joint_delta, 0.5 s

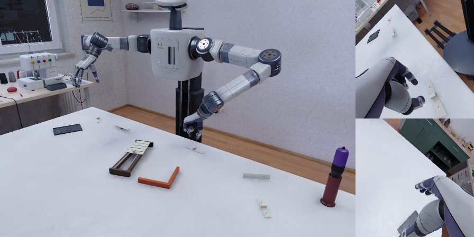R joints 89 57 -81 124 60 -82 67, 520 -200 293, 0 0 -100, 100 0 0, 96, tips 15 -12 123, 21 106 124, 4 106 125, -13 107 122, -28 104 102. L joints 37 86 -68 116 115 -52 -84, 331 321 81, 0 0 -100, 5 100 0, 14, tips 15 -26 125, 15 -67 126, 7 -43 74, -10 -40 66, -21 -39 60. Torso joints 708. Base. Camera 1266 907 617, -75 -54 -38, -59 81 1

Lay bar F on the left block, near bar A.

L488495493490499511485499t500500500i500500500m500500500r500500499l500500500 B500500500
